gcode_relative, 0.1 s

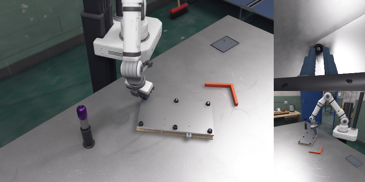R 229 -374 814, 13 33 -93, 97 -26 4, 13. Base. Camera 449 -1152 1651, -22 67 -71, 95 31 0

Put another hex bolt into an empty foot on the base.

G91 G1 X0.0 Y0.0 Z2.6
